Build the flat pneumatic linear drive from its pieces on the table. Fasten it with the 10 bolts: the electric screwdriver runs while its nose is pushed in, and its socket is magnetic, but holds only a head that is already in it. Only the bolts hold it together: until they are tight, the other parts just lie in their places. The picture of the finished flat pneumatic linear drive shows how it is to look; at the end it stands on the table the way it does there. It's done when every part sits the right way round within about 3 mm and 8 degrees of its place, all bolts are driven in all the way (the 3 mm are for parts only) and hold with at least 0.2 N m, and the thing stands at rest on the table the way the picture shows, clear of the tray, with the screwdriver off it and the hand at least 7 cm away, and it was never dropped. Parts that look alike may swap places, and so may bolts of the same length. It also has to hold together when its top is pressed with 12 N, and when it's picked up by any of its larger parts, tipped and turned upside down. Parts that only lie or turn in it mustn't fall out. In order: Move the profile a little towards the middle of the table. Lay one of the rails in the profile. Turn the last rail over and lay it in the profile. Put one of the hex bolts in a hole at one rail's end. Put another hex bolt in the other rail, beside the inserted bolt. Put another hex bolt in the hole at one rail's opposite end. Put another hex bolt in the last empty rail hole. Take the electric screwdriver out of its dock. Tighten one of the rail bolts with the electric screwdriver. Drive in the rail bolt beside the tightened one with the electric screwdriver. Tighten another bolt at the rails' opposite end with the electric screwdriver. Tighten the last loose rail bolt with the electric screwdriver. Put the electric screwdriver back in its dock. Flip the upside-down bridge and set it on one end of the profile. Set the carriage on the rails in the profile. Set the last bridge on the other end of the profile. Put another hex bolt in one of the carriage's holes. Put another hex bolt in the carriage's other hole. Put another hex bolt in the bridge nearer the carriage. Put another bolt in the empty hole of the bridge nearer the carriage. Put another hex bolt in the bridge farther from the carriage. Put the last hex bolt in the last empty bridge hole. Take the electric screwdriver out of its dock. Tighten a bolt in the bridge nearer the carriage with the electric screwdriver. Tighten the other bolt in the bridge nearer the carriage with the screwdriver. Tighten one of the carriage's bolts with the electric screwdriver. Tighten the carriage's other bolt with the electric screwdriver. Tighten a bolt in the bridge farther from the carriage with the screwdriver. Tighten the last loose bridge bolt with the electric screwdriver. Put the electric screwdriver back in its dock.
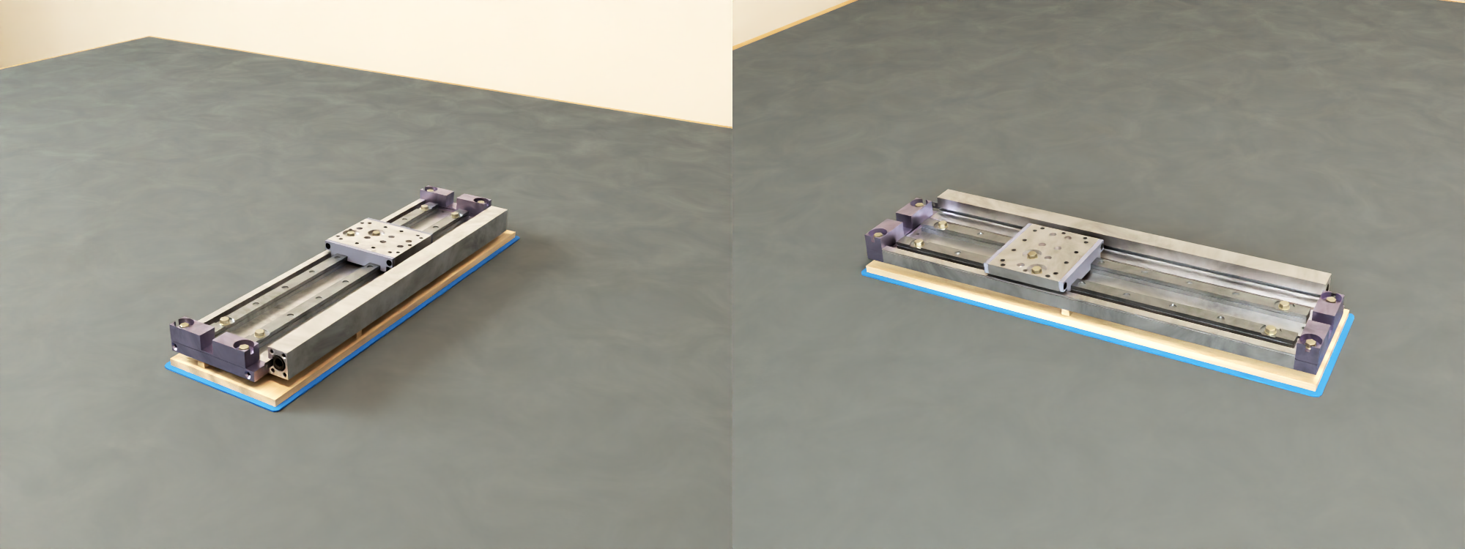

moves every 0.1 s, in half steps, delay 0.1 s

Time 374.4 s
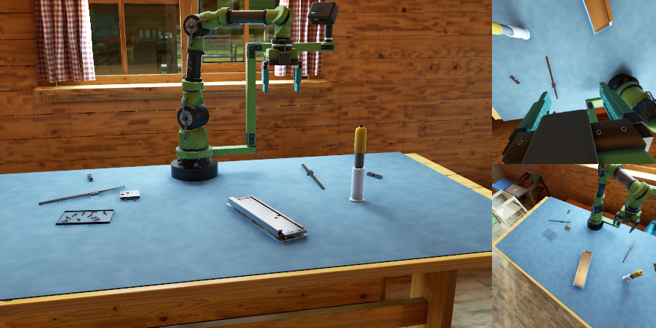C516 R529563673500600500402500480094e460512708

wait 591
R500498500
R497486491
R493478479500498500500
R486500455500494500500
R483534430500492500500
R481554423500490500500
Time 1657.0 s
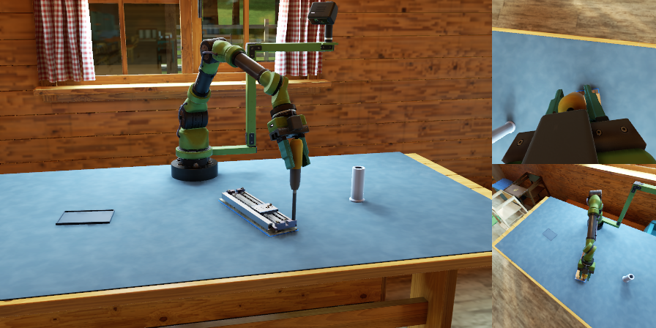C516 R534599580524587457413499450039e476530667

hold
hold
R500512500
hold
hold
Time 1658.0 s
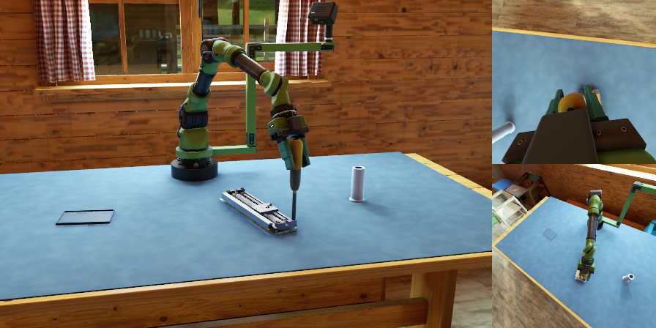C516 R534599580524587457413499450039e476530667

R500512500
hold
R500512500
hold
hold
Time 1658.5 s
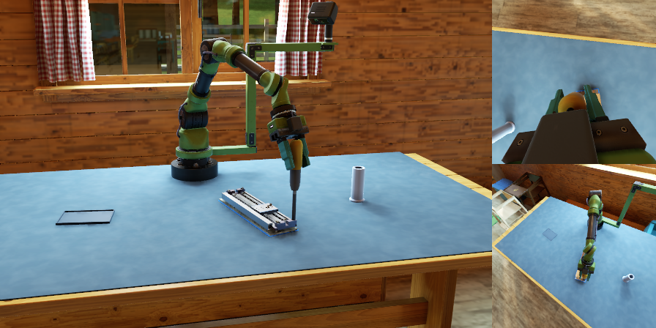C516 R534599580524587457413500450039e476530666

R500512500
hold
hold
hold
hold
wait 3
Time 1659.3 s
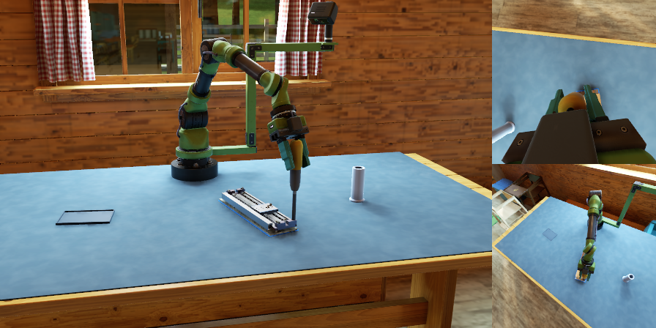C516 R534599580524587457413500450039e476530666

hold
hold
hold
hold
hold
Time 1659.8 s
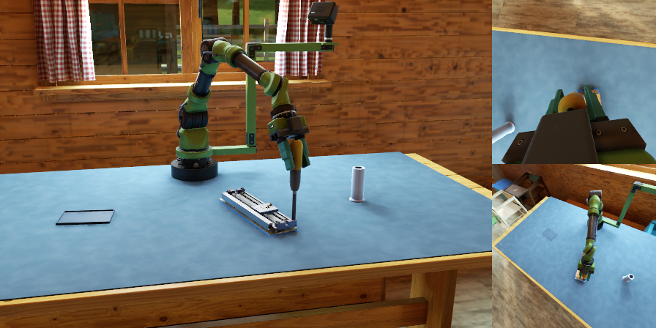C516 R534599580524587457413500450039e476530666

hold
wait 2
R501510501
R501506501
R501502501
R500498500
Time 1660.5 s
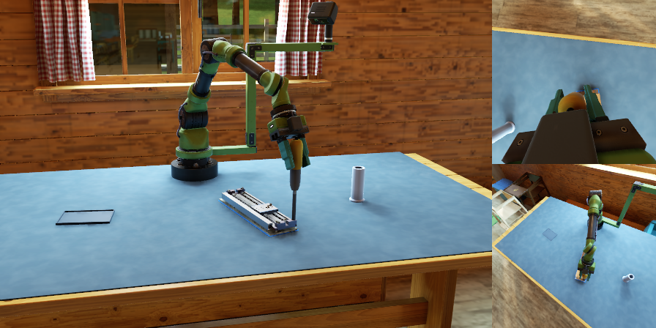C516 R534599580524587457413499450039e476530667

R500494500
R500492500
R500484500
R497474500
R483472494
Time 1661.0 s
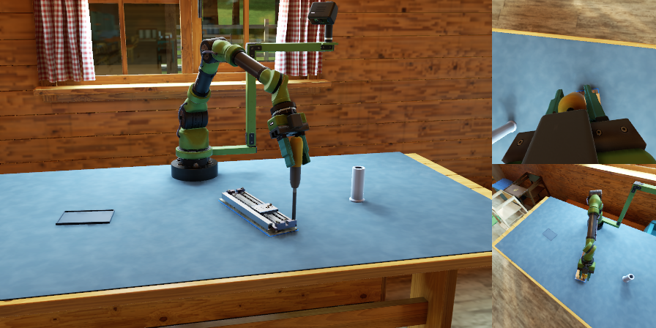C516 R534596580525587457413500450039e476530667

R462474481
R449478474499502499500
R455486477
R469492485
R486496494
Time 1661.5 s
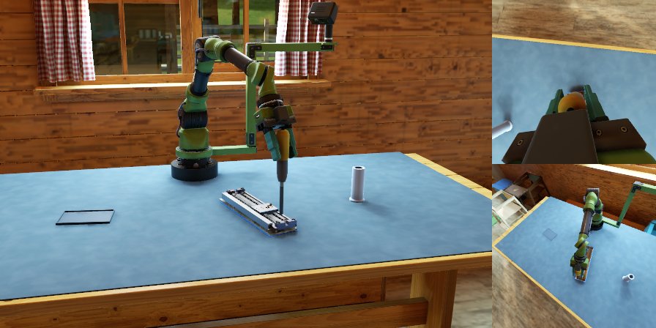C516 R524591575525587456413500451039e472529666

R496498499
hold
hold
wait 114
R500504503
R500508503
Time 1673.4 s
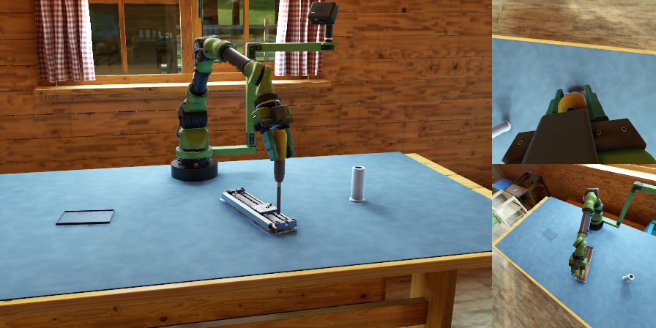C516 R523591575525587456413500451039e471529666

R500510503
R500510503
R499510501
R500510500
R500510500
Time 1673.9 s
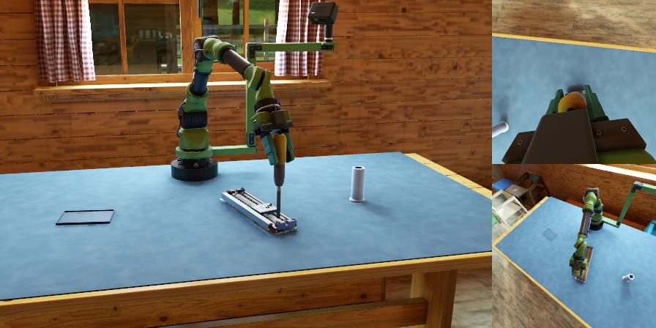C516 R523594575525587456413500451039e471529666

R500508500
R499506499
R499506499
R500508500
R500510500
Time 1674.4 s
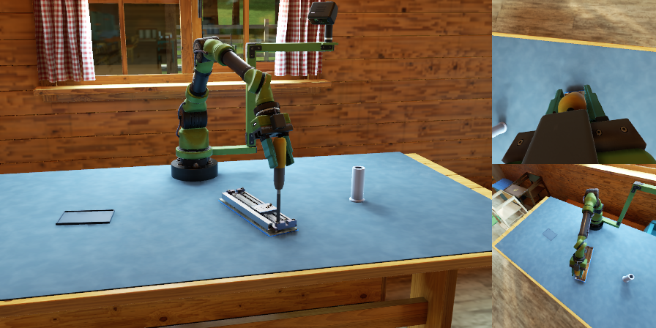C516 R523596575525587456413500451039e471529665

R501512499
R501514499
R500514500
R499516501
hold
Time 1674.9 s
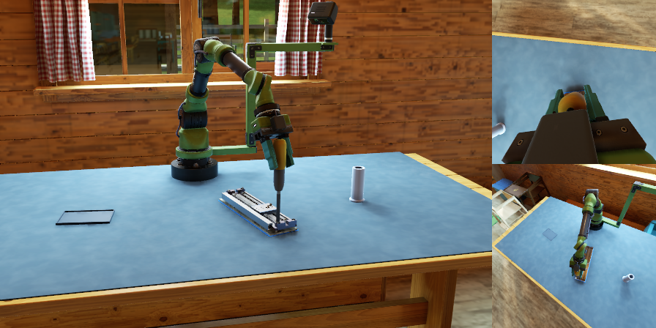C516 R523597575524587456413500451039e471529665

R500512500
R500512500
hold
hold
hold
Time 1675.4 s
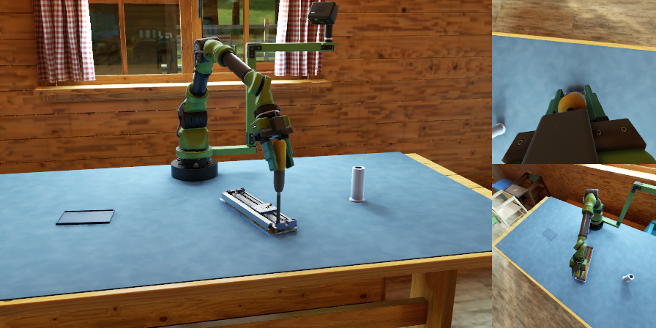C516 R523598575525586456413500451039e471529665

R500512500
R501514501
hold
R500514503
hold
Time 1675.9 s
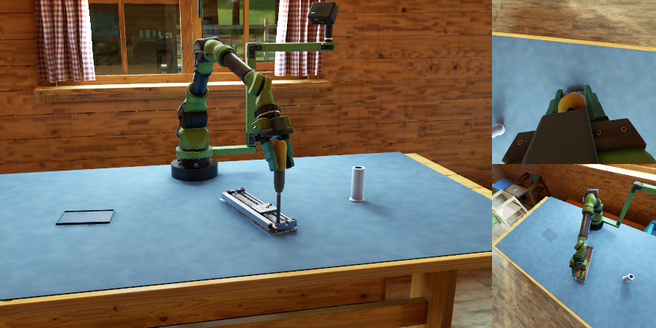C516 R523598575524586456413500451039e471529665

hold
hold
R500514500
hold
hold
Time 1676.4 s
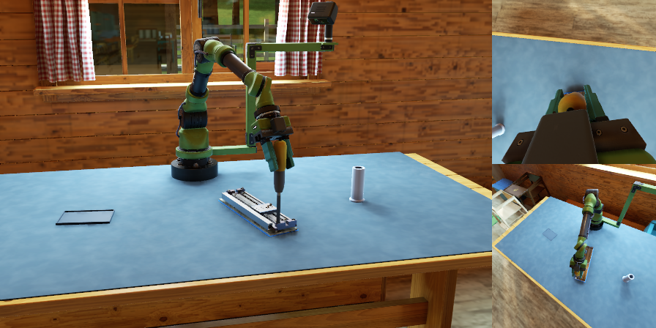C516 R523598575525586456413500451039e471529665

hold
hold
hold
hold
R500512500
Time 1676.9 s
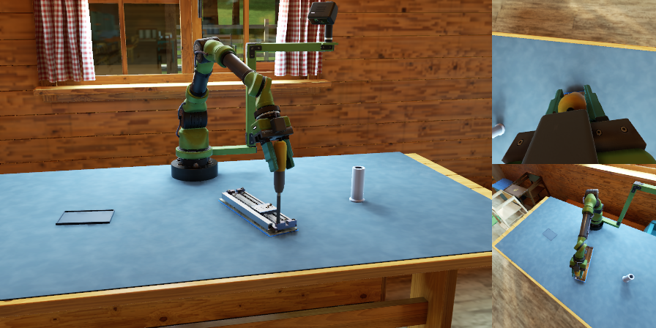C516 R523598575525586456413500451039e471529665

hold
R500514500
R499514501
R500514503
hold
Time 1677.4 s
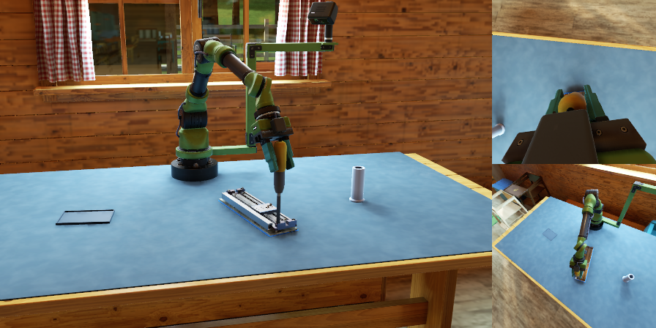C516 R523599574525586456413500451039e471530665

hold
R499514501
hold
hold
hold
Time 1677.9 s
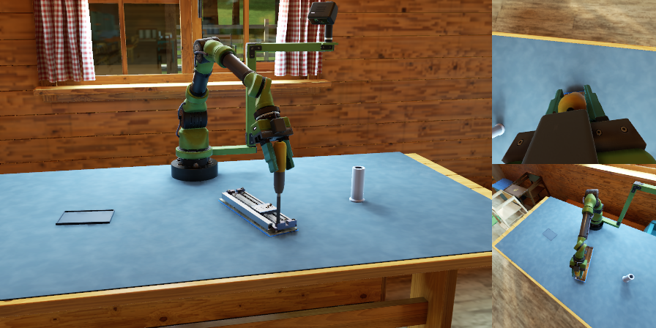C516 R523599575525586456413500451039e471530665

hold
R499514501
hold
hold
hold
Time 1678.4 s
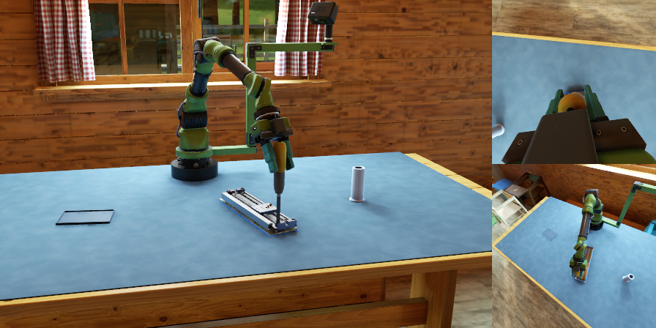C516 R523599575525586456413500451039e471530665

R500514503
hold
R500514503
R499516501
hold
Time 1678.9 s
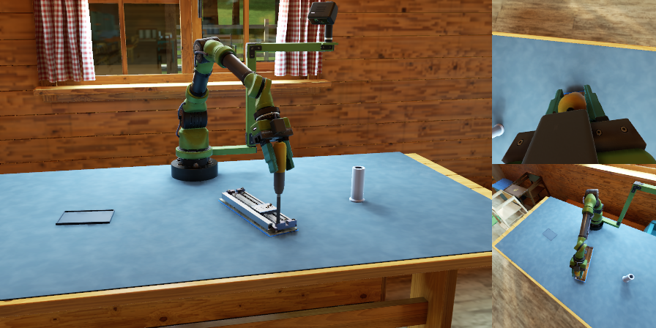C516 R523599575525586456413500450039e471529665

R499516501
hold
hold
hold
hold
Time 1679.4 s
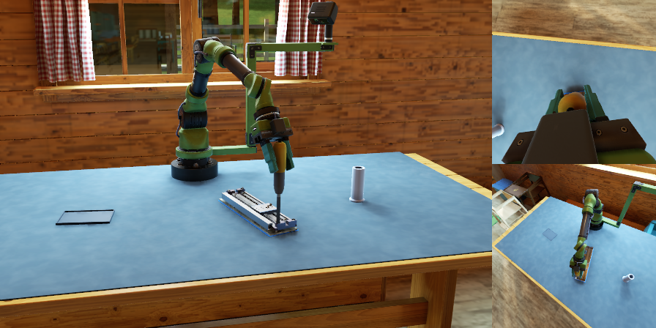C516 R523599575525586456413500451039e471530665

hold
hold
hold
hold
hold
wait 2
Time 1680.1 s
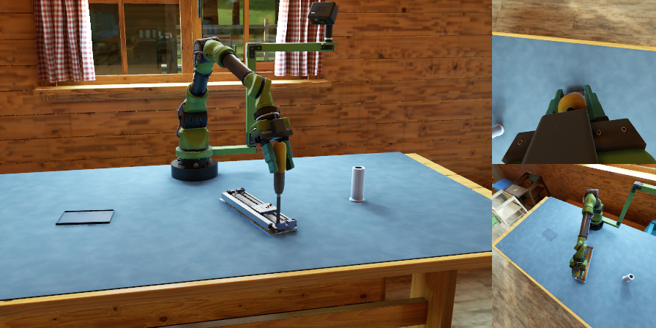C516 R523599575525586456413500451039e471530665

hold
hold
hold
hold
hold
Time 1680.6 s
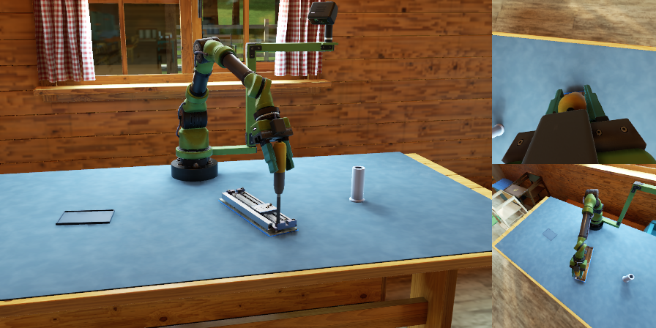C516 R523599575525586456413500451039e471529665

hold
hold
hold
hold
hold
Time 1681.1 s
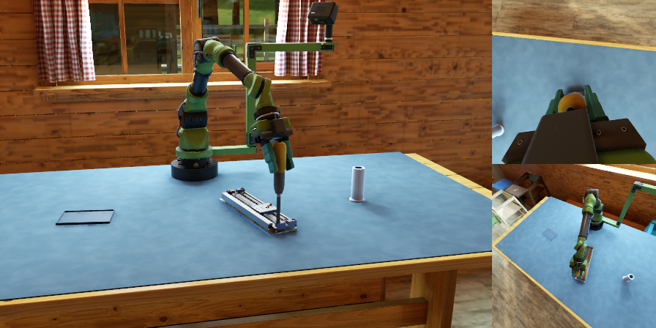C516 R523599575525586456413500451039e471529665

hold
hold
hold
hold
hold
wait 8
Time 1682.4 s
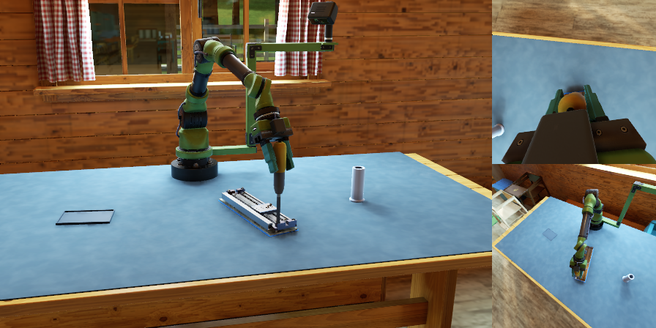C516 R523599575525586456413500451039e471529665

hold
hold
hold
hold
hold
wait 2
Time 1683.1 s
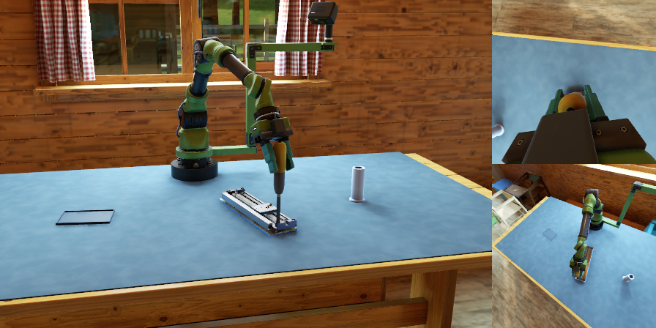C516 R523599575525586456413500451039e471529665

hold
hold
hold
hold
hold
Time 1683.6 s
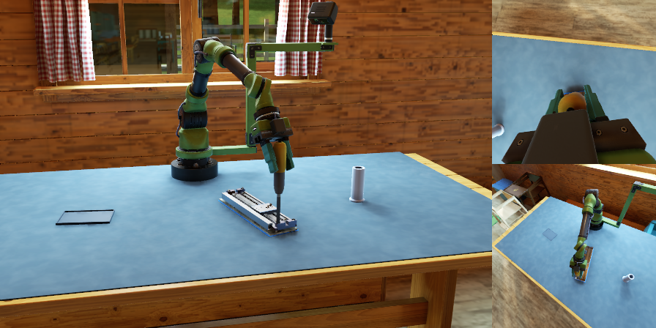C516 R523599575525586456413500451039e471529665

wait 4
R500512503
R500508503
R500502503
R500500503
R499498501
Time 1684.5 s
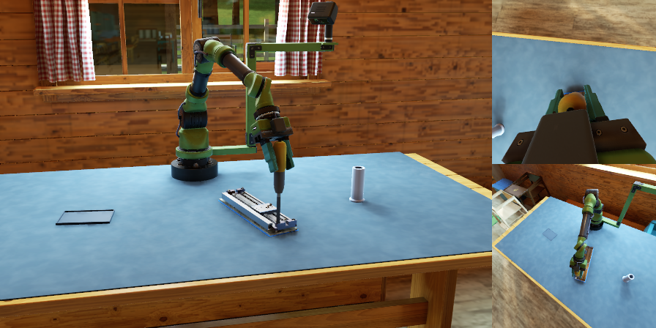C516 R523599575525586456413500451039e471529665

R499494501
R499488501
R499480504
R495472521
R494470542
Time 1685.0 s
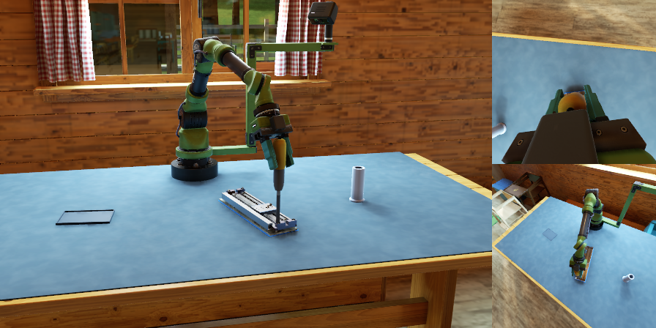C516 R523596575525586456413500451039e471529666

R492472564
R490476579
R489486583
R485494579
R488502562
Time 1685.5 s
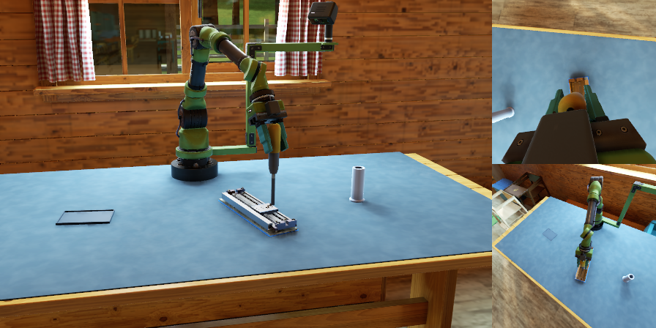C516 R520590592525586456413500451039e466519681

R494506540
R497506520
hold
hold
hold
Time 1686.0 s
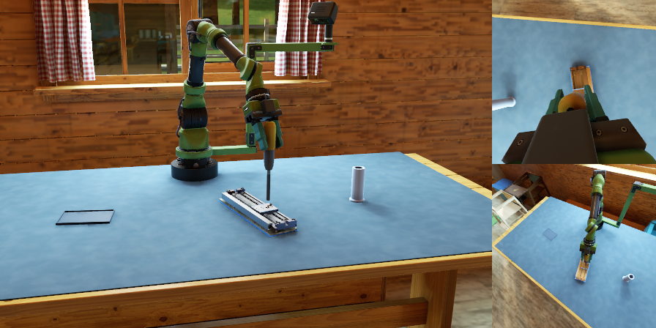C516 R518591602525587456413500451039e464516689

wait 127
R500502500
R500506503
R500508503
R501508501
R501508501
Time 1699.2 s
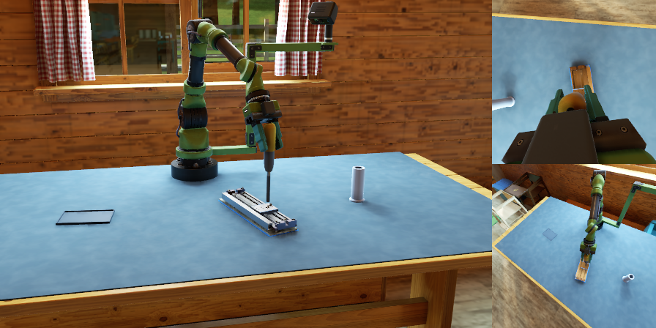C516 R518593602525587456413500451039e464516688

R501508501
R500510500
R499510501
R500508503
R501504501
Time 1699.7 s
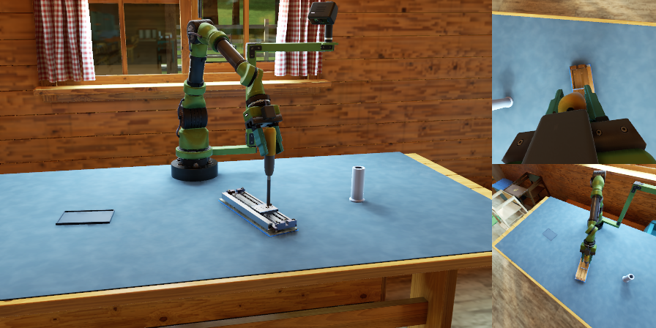C516 R518596602525587456413500451039e464516687

hold
R500506500
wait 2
R497502500
R497500500
hold
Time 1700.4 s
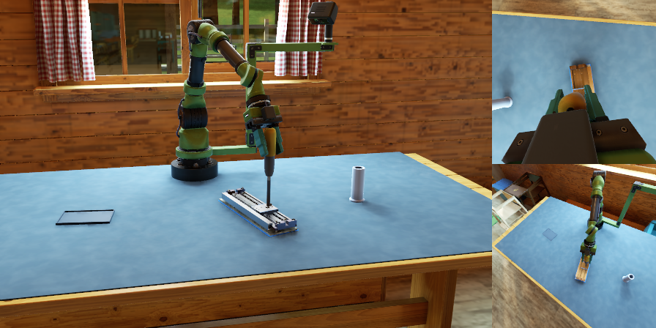C516 R518596602525587456413500451039e464516687

R499500501500498500500
hold
R499500499
R499504499
R499506499
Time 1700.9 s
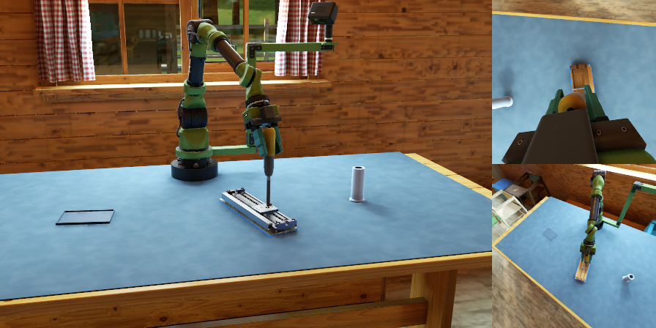C516 R518596602526586457413500450039e464516687

R500508500
R500510500
R500512500
R500514500
R500514500
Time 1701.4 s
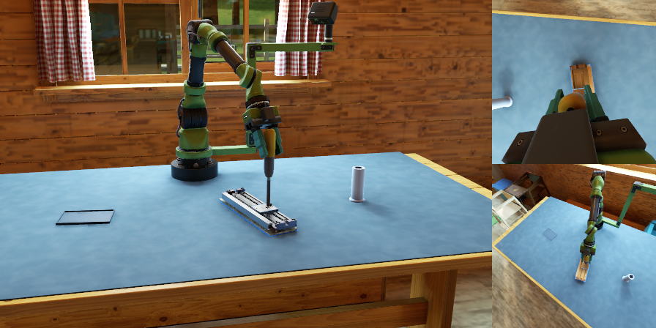C516 R518597602525586457413500450039e464516687

R499514499
hold
hold
R499514499
hold
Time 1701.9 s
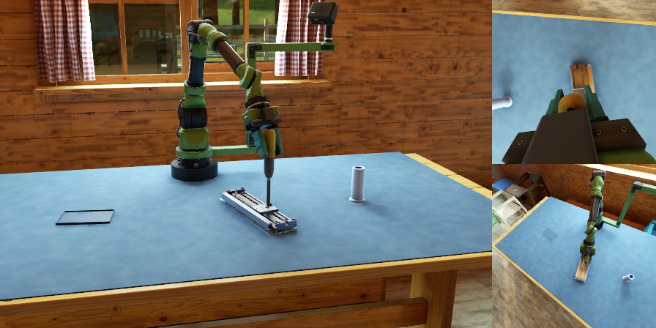C516 R518597602525587457413501450039e464517687

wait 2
R499516499
hold
R497518500
R499518501
hold
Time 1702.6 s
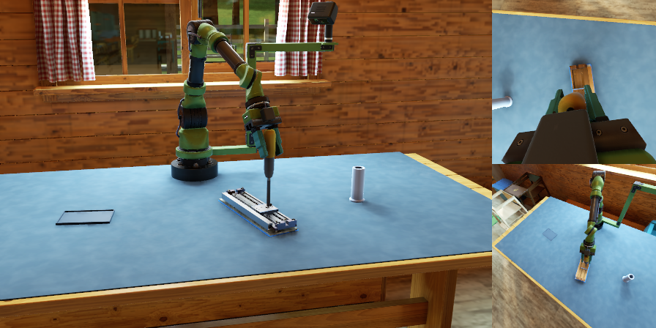C516 R518597602526587457413501450039e464517687

hold
hold
hold
hold
hold
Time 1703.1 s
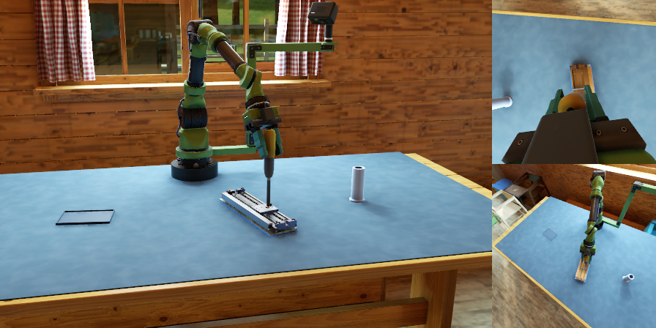C516 R518597602525586457413500450039e464517687

hold
hold
hold
hold
hold
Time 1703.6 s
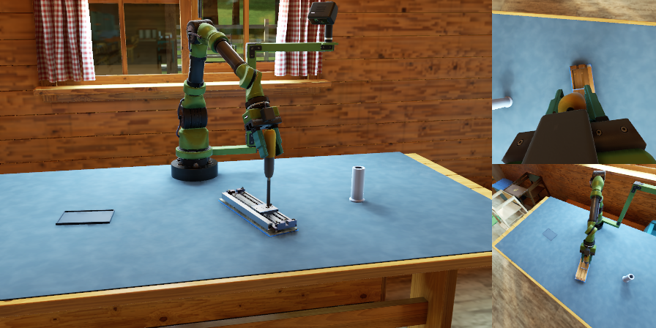C516 R518597602526586456413501450039e464517687

R497520500
hold
R497522500
hold
R496522501
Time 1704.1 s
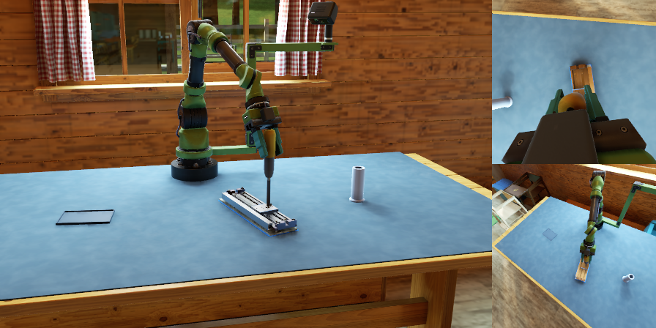C516 R518597602526586457413501450039e464517687

hold
hold
hold
R496524499
hold
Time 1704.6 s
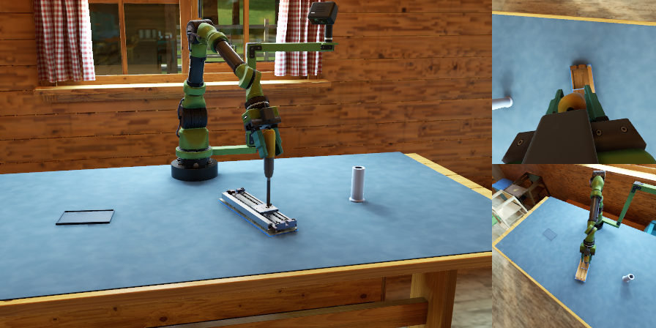C516 R518597602526586456413501450039e464516687

R500498500500500500500
R499498501
hold
hold
R501502501
